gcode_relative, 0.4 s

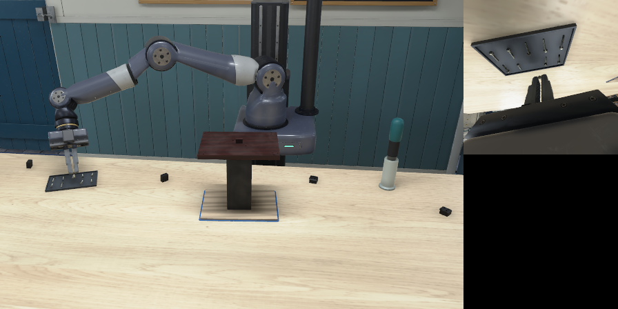R 413 -564 52, 56 27 -79, -47 88 -3, 6. Base. Camera 1507 50 649, -90 -11 -43, -11 99 -1

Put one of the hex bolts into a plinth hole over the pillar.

G91 G1 X10.2 Y73.3 Z37.2 A-10.8 B4.9 C7.5 S0.0
